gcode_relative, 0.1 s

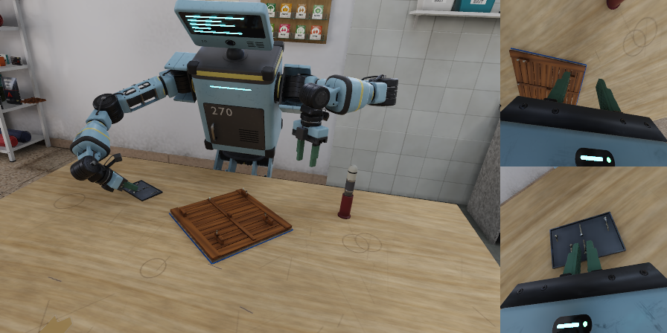R 405 -317 31, -68 38 -63, 48 88 0, 12. L 401 339 244, 1 0 -100, 65 76 0, 50. Base. Camera 1386 384 646, -89 -21 -41, -25 97 4

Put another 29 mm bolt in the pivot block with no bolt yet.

T1 G91 G1 X-0.1 Y-0.1 Z-4.2
